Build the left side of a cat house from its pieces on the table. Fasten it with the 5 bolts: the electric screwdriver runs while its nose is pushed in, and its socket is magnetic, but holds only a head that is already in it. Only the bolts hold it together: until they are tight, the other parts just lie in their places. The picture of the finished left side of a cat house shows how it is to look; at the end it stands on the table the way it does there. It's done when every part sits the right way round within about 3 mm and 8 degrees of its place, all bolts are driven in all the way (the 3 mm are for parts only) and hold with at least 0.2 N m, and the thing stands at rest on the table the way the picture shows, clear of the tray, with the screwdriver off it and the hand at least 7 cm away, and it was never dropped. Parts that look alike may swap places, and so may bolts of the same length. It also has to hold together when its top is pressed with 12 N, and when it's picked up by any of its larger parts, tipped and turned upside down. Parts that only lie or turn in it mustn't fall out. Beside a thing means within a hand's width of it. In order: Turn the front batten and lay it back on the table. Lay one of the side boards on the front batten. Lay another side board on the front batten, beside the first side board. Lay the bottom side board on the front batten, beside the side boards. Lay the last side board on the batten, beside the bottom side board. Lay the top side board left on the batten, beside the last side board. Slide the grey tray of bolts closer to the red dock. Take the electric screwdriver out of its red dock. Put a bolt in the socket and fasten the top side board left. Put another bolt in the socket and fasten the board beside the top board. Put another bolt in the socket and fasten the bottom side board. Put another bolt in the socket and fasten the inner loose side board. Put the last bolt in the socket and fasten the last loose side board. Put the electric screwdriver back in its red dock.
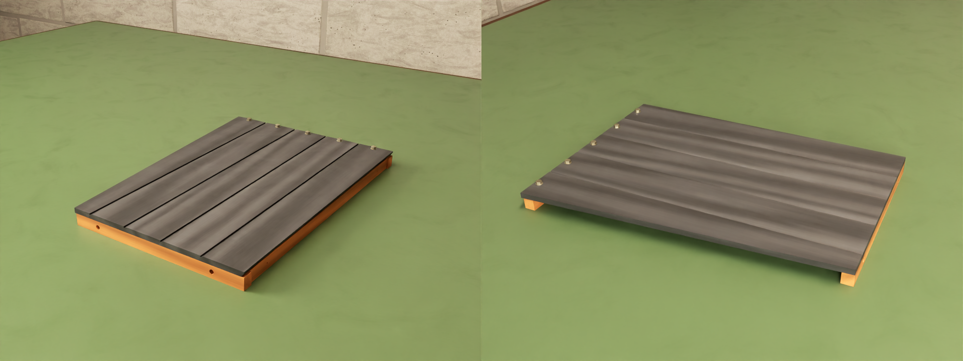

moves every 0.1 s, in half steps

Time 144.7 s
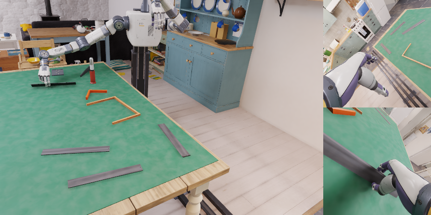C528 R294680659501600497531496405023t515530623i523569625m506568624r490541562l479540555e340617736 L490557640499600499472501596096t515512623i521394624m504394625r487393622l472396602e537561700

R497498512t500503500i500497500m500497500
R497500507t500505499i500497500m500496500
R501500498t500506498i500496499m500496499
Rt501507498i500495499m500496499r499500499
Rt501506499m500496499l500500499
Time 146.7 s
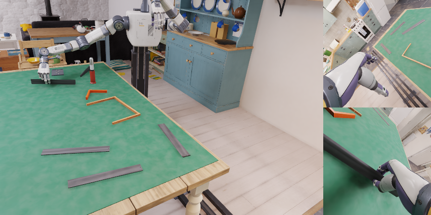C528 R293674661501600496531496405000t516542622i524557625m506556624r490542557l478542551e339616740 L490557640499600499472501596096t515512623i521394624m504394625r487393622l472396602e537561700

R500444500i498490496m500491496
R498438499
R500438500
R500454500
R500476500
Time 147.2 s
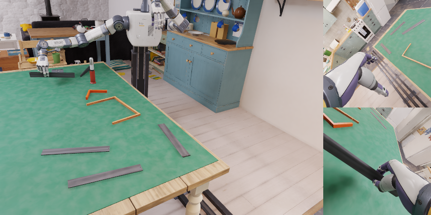C528 R293662661500600496531496405000t517542622i524557625m507556624r489543556l478542551e336612744 L490557640499600499472501596096t515512623i521394624m504394625r487393622l472396602e537561700

hold
hold
R500502500
hold
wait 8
Ri498489496
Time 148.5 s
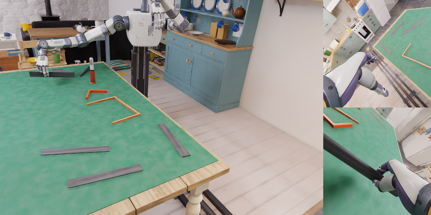C528 R293661661501600496531496405000t517542622i524557625m507556624r489543556l478542551e336612743 L490557640499600499472501596096t515512623i521394624m504394625r487393622l472396602e537561700

hold
hold
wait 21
B501500499
B504501494
B511503485
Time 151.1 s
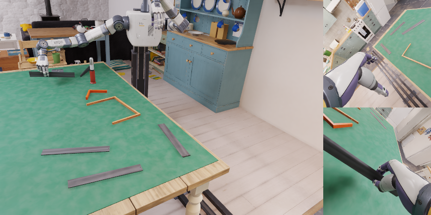C528 R292661661501600496530496405000t517542622i524557625m507556624r489543556l478542551e336612744 L489557639499600499473501596096t515512623i521394624m504394625r487393622l472396602e536561699

B518506475
R501500498502500501500 B526508465
B532510457
B538514449
B544518441
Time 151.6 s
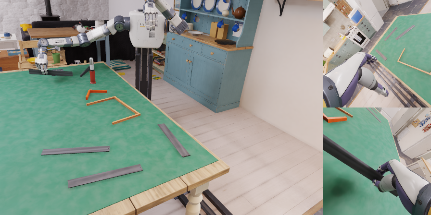C528 R285661673500600497517497402000t517542622i524557625m507556624r489543556l478542551e340611748 L477557624499600499486501599096t515512623i521394624m504394625r487393622l472396602e532561677

B549521434
Rm499491496 B553526429
B554531425
B556536420
B556540419
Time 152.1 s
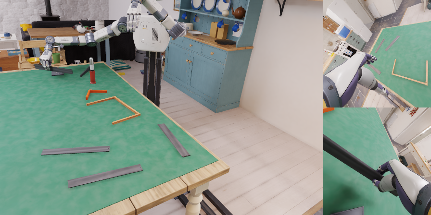C528 R282661695499600497493497400000t517542622i524557625m507556624r489543556l478542551e355611757 L457557602499600499510501600096t515512623i521394624m504394625r487393622l472396602e522561637

B555545417
B552548417
R501500498 B548550418
B543551421
B538551424
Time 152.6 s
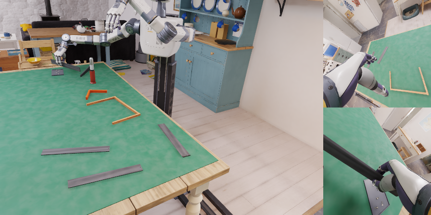C528 R298661729498600497461497408000t517542622i524557625m507556624r489543556l478542551e384612764 L432557584499600500542501591096t515512623i521394624m504394625r487393622l472396602e507561600

B532549429
B526546434
B521542442
B517537448
B513531457
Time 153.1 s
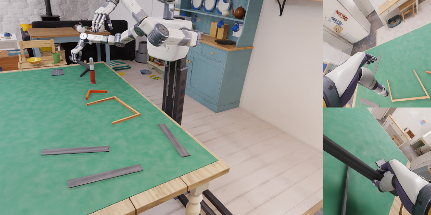C528 R322661754497600498441497420000t517542622i524557625m507556624r489543556l478542551e414612767 L419557582499600500562501578096t515512623i521394624m504394625r487393622l472396602e496561579

B509525465
B506518475
B503511484
hold
hold
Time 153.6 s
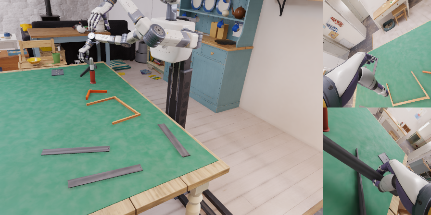C528 R333661763497600498434497425000t517542622i524557625m507556624r489543556l478542551e426612768 L415557583499600500568501573096t515512623i521394624m504394625r487393622l472396602e491561574

hold
Ri497489495
hold
hold
hold
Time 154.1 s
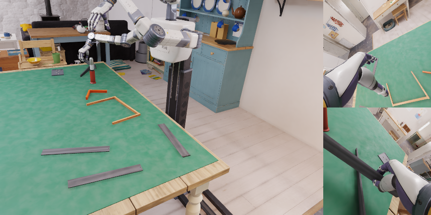C528 R332661763497600498434497425000t517542622i522557624m507556624r489543556l478542551e425611768 L415557583499600500568501573096t515512623i521394624m504394625r487393622l472396602e491561574

Rm499492497
hold
hold
Ri499489496
hold
